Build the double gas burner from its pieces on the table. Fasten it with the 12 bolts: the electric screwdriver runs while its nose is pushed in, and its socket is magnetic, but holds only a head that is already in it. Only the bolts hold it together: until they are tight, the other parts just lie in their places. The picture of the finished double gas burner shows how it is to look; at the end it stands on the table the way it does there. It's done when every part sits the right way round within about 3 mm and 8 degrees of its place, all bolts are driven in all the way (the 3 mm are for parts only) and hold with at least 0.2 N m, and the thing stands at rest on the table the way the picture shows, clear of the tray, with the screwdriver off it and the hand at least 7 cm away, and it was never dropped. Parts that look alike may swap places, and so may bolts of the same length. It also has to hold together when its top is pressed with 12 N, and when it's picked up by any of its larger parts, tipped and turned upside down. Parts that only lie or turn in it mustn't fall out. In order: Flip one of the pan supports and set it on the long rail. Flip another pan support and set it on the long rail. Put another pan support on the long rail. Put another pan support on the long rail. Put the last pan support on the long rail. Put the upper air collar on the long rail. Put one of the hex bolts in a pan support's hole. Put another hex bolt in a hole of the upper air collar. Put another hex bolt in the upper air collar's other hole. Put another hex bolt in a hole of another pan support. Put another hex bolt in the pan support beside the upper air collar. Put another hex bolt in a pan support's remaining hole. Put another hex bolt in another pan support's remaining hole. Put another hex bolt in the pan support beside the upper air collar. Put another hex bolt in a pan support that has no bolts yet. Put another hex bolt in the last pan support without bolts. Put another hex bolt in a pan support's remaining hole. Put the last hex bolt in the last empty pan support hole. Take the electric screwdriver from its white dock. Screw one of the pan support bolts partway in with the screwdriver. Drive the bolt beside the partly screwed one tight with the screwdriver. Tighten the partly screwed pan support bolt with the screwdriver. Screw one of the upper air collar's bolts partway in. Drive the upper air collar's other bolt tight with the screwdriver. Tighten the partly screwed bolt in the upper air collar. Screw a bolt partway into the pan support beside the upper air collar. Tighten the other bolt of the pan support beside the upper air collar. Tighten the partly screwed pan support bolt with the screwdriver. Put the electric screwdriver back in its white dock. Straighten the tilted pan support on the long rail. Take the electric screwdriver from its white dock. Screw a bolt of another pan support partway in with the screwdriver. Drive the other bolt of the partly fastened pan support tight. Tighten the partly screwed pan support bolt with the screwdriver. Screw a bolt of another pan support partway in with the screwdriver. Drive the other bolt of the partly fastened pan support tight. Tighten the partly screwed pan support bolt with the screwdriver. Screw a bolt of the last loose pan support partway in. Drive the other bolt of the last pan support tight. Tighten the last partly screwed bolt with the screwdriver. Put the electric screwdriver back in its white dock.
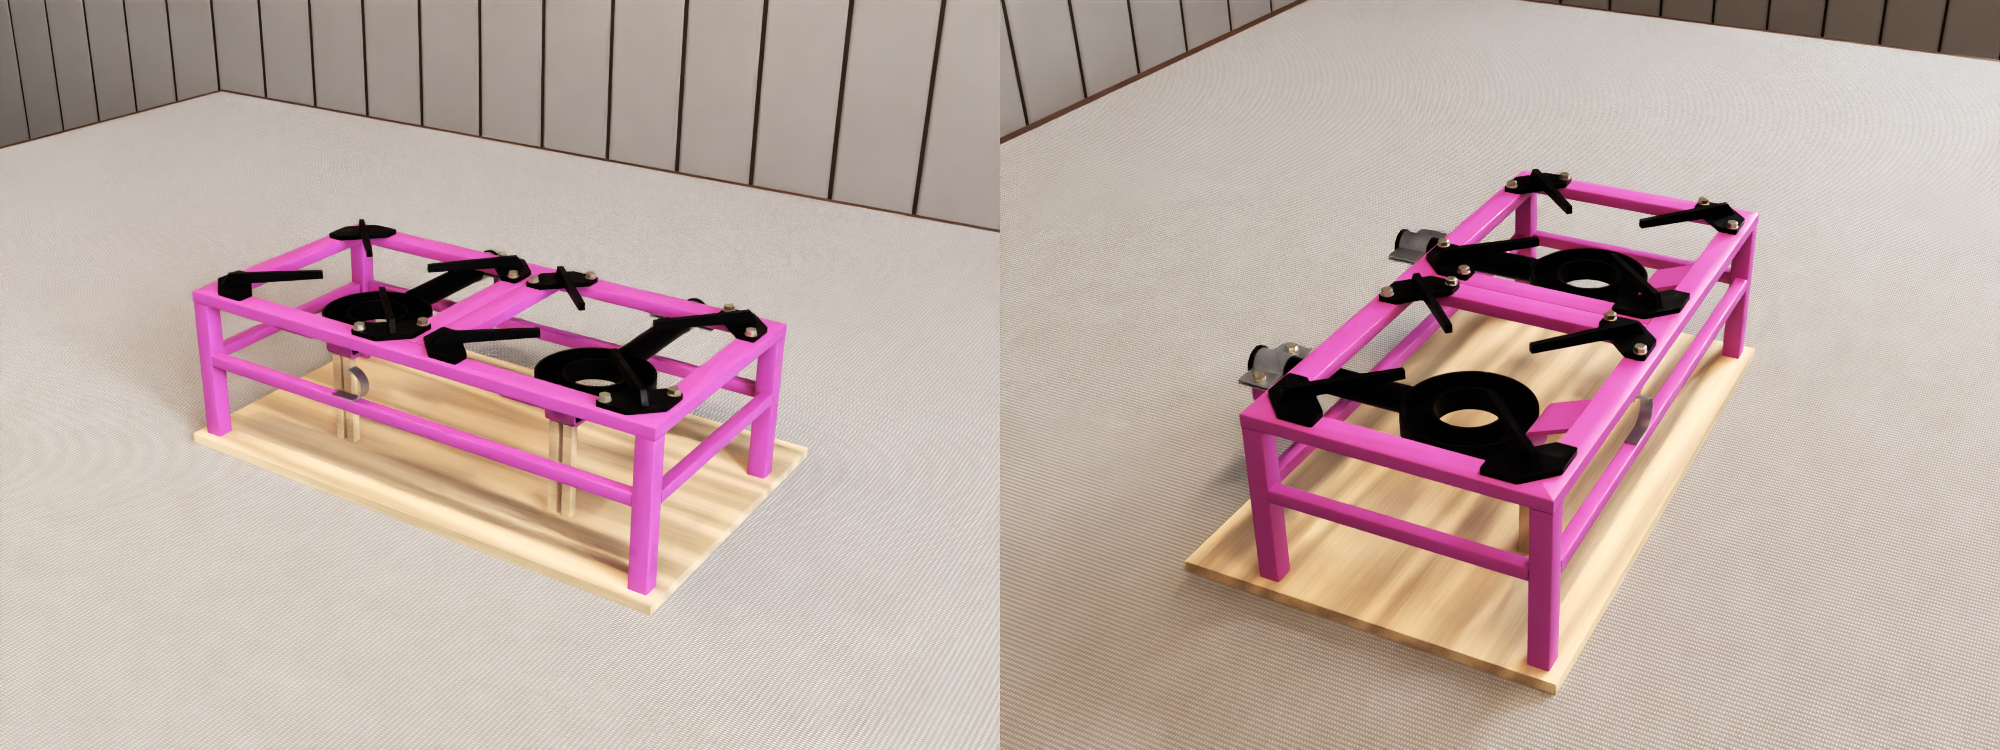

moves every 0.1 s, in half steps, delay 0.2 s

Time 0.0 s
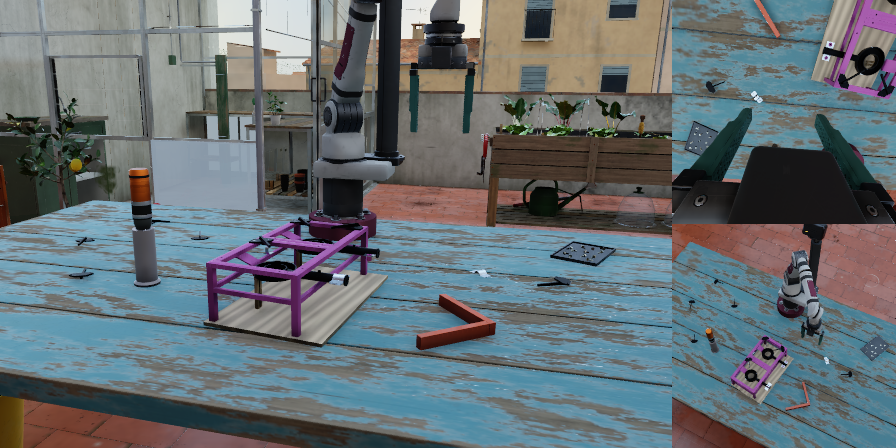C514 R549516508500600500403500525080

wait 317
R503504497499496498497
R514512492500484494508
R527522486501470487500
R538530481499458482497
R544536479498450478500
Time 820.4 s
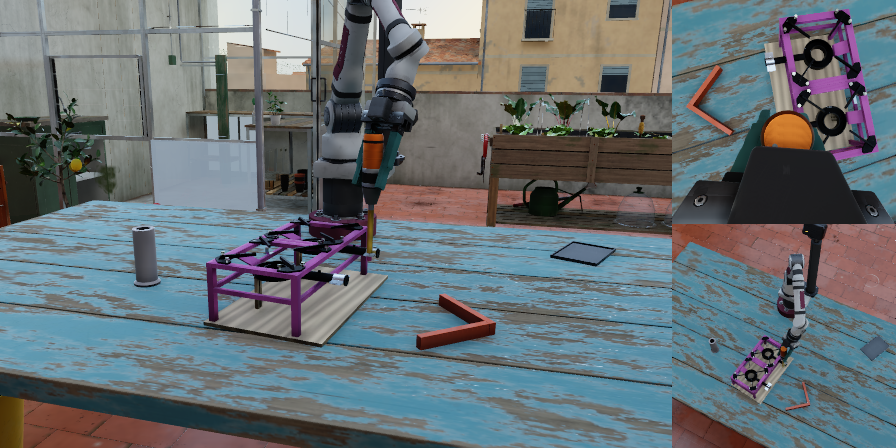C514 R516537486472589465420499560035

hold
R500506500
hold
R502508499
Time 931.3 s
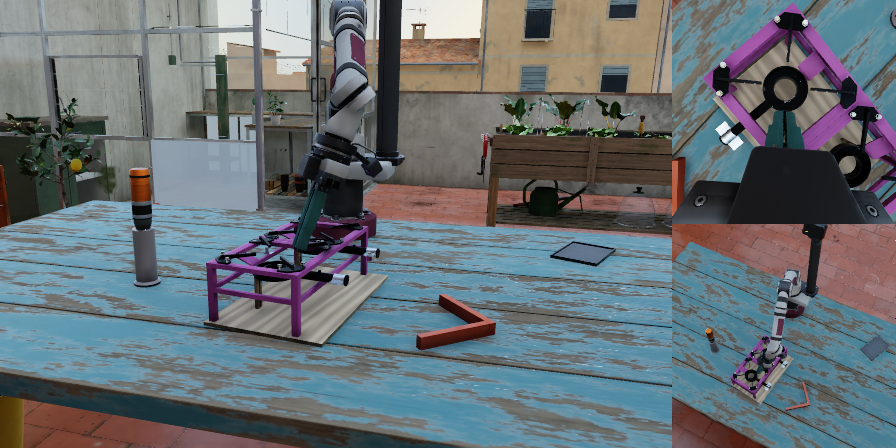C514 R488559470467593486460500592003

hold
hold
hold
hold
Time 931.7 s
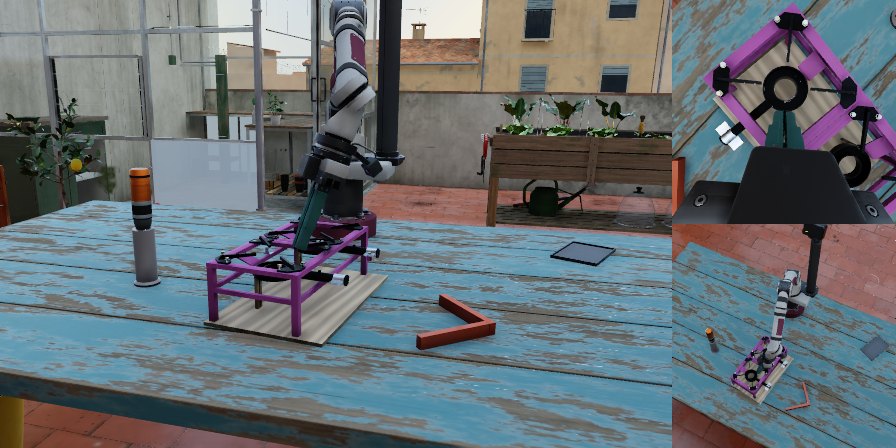C514 R488559470467593486460500592003

hold
hold
hold
hold
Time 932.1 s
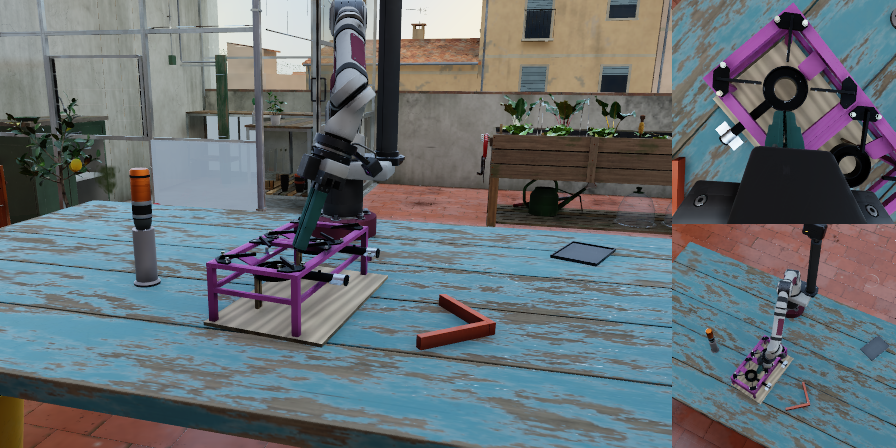C514 R488559470467593486460500592003

hold
hold
hold
hold
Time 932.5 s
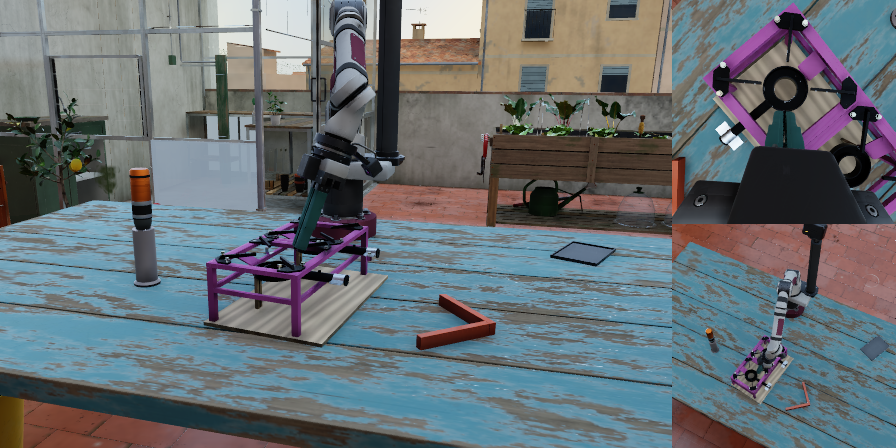C514 R488559470467593486460500592003

hold
hold
hold
hold
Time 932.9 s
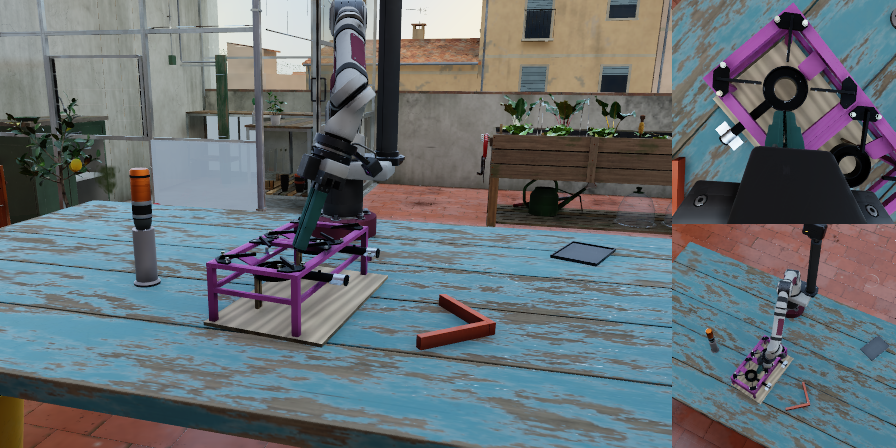C514 R488559470467593486460500592003

hold
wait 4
R502502501
R502506501
hold
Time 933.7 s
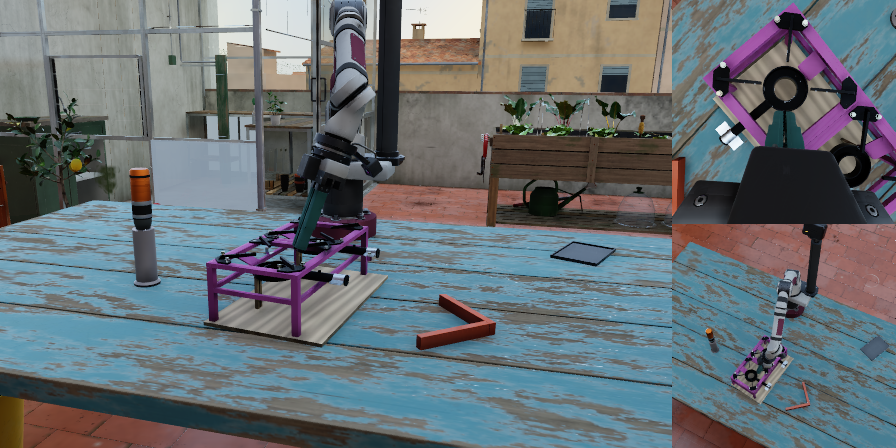C514 R488559470467593486460500592003

hold
hold
hold
hold
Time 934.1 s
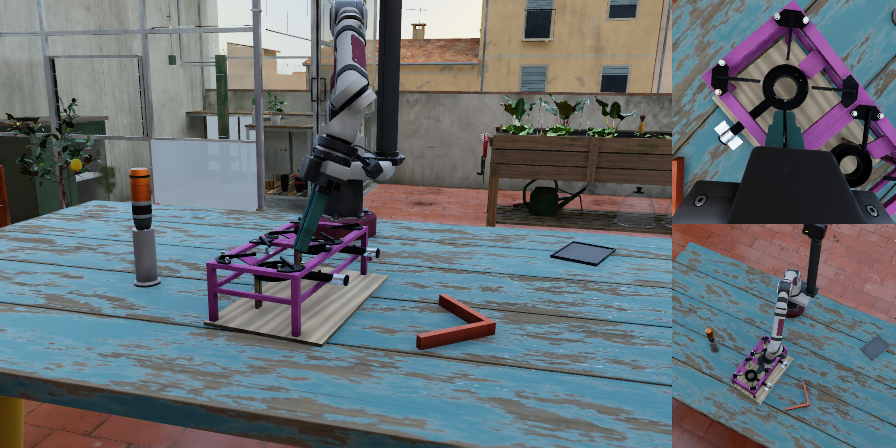C514 R488560470467593486460500592003

hold
R500502500
hold
hold
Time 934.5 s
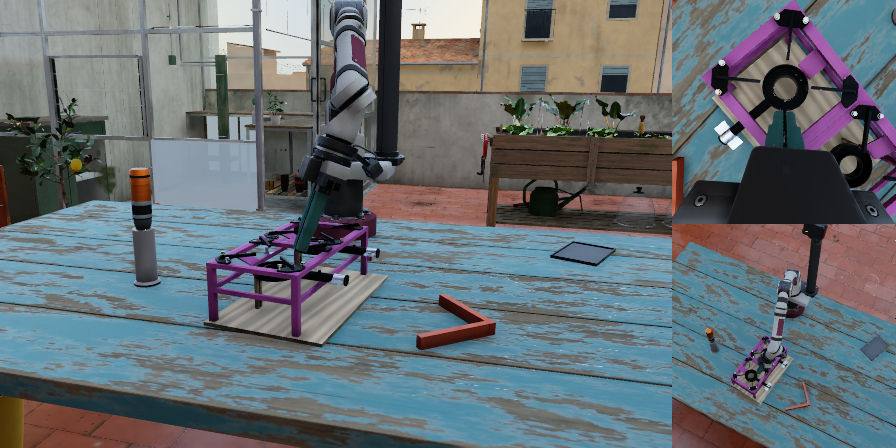C514 R488560470467593486460500592003

hold
hold
hold
hold
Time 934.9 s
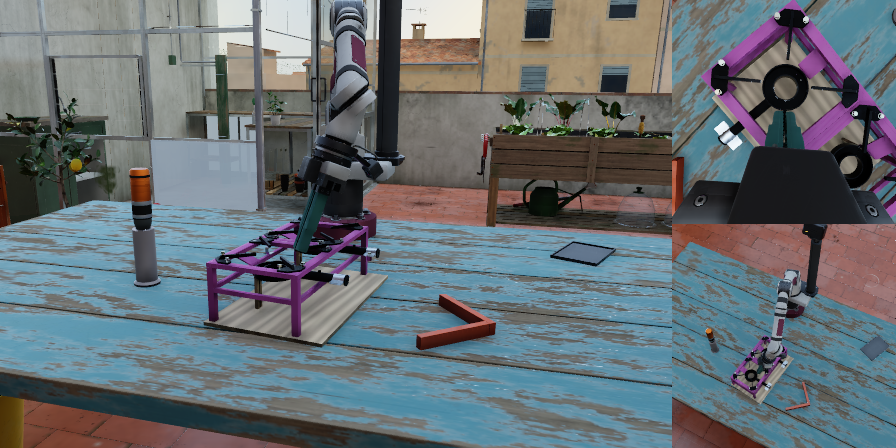C514 R488560470467593486460500592003

hold
hold
hold
hold
hold
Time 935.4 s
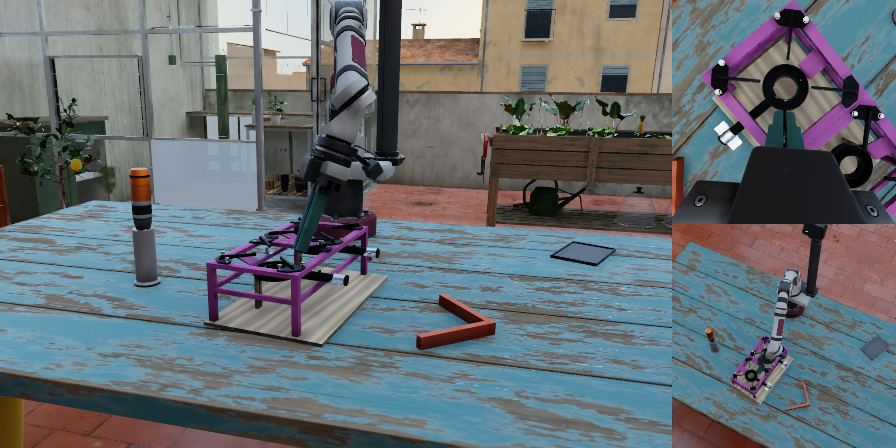C514 R488560470467593486460500592003

hold
hold
hold
hold
hold
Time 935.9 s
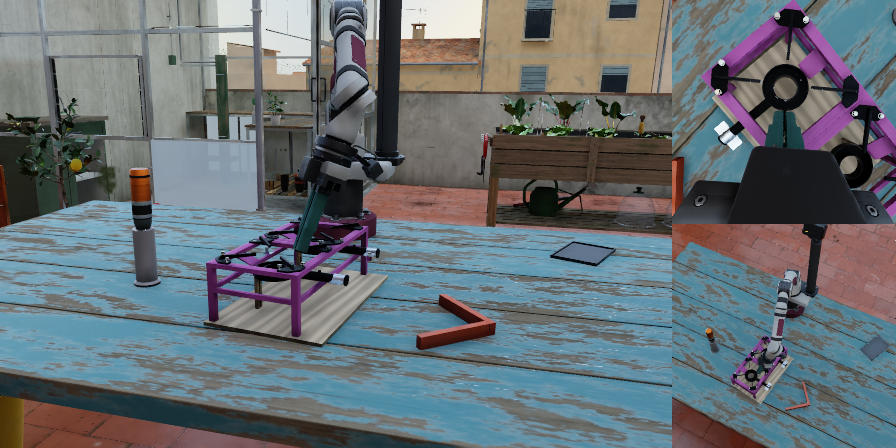C514 R488560470467593486460500592003

hold
hold
hold
hold
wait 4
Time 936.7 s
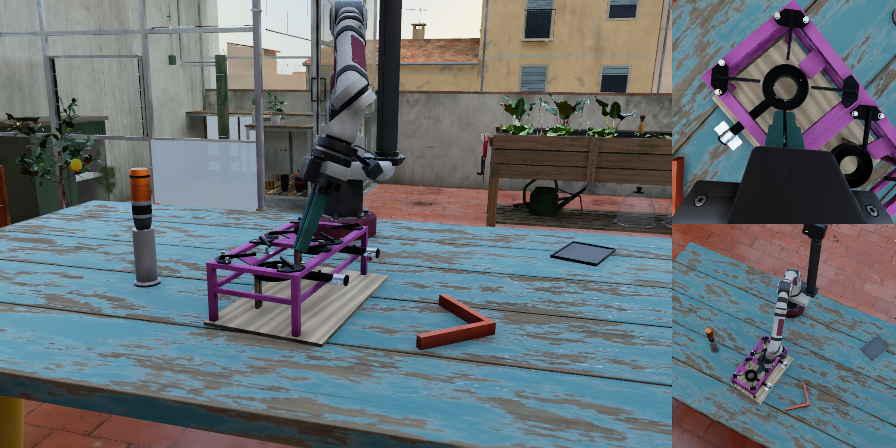C514 R488560470467593486460500592003

hold
hold
hold
hold
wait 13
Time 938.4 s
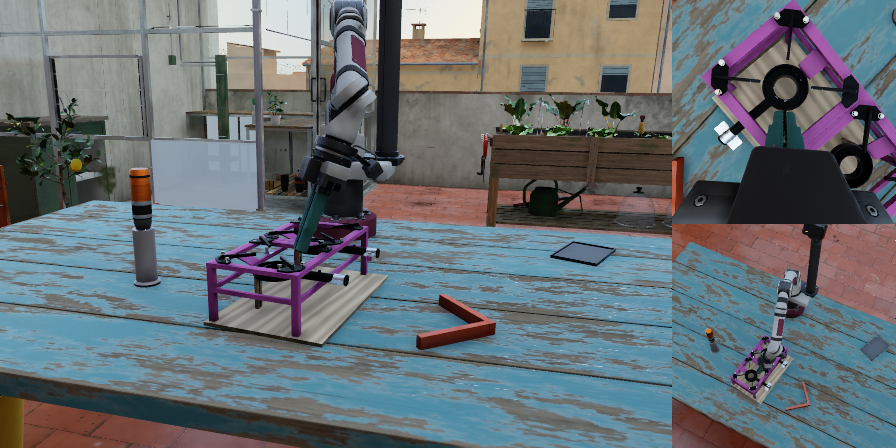C514 R488560470467593486460500592003

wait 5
R500500500500500500514
R500500500500500500511
hold
hold
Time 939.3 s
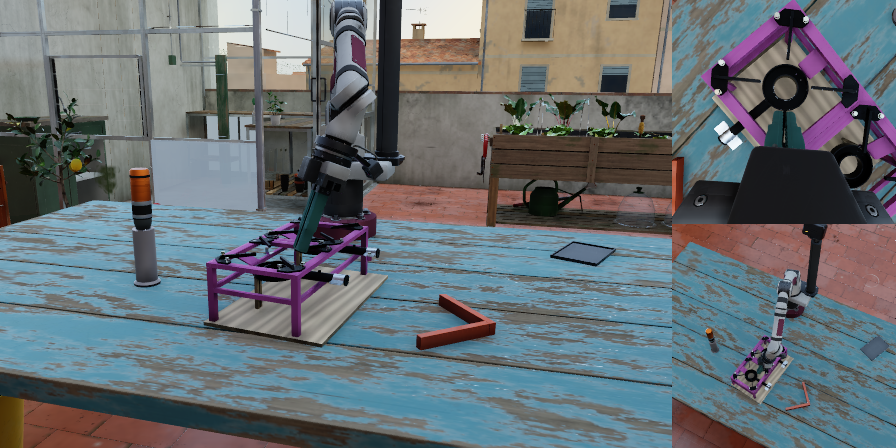C514 R488560470467593486460500592011

hold
hold
hold
hold
